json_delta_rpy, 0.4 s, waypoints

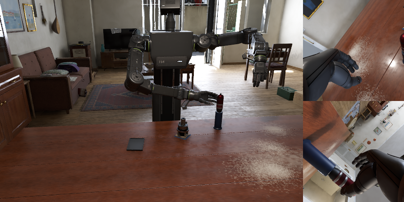R 372 205 143, 86 51 -4, -52 85 -6, 62, tips 12 3 105, 18 77 105, 3 77 105, -11 77 102, -24 79 90. L 444 402 262, 0 -1 -100, -94 34 0, 17, tips 13 -25 104, 20 -54 106, 5 -54 105, -8 -34 55, -18 -33 50. Base. Camera 1563 -216 582, -94 6 -33, 6 100 -1

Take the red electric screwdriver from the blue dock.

{"right": {"position": {"x": 79.9, "y": 51.1, "z": -4.1}, "rotation": {"roll": -0.1, "pitch": 0.1, "yaw": 0.0}, "thumb": {"thumb_x": 0.2, "thumb_y": 0.0, "thumb_z": -0.2}, "index": {"index_x": 0.0, "index_y": 0.1, "index_z": 0.0}, "middle": {"middle_x": 0.0, "middle_y": 0.6, "middle_z": 0.0}, "ring": {"ring_x": 0.0, "ring_y": -0.2, "ring_z": 0.0}, "little": {"little_x": 0.0, "little_y": 0.0, "little_z": 0.1}}, "left": {"thumb": {"thumb_x": 0.1, "thumb_y": 0.2, "thumb_z": 0.0}, "index": {"index_x": 0.0, "index_y": -0.1, "index_z": 0.0}, "middle": {"middle_x": 0.0, "middle_y": -0.2, "middle_z": 0.0}, "ring": {"ring_x": 0.0, "ring_y": 0.0, "ring_z": 0.1}, "little": {"little_x": 0.0, "little_y": 0.0, "little_z": 0.1}}}
